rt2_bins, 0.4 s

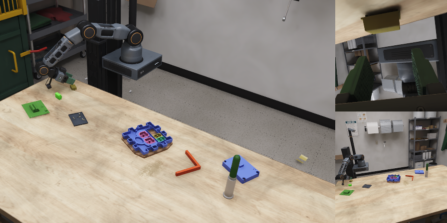R -109 -390 831, 42 73 -53, -87 50 -1, 53. Base. Camera 1382 -1823 1964, -41 73 -55, 85 53 8

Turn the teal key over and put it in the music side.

0 128 128 128 128 128 128 112 124 128 128
